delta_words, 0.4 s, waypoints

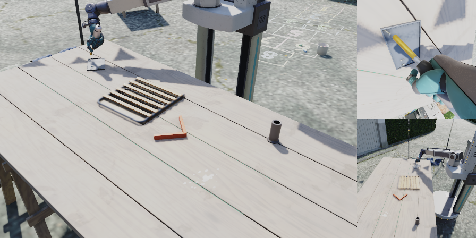R -470 746 1766, -37 32 -87, 72 69 -5, 0, tips 36 65 102, 19 31 74, 5 28 74, -8 26 69, -21 27 69. Base. Camera 853, 1 56 83, 100 -1 0

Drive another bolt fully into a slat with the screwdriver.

R right 22 down 29 near 8 tipaway 12 ccw 4 tipleft 11t498503499i500500490m500500499r500503484l503502478
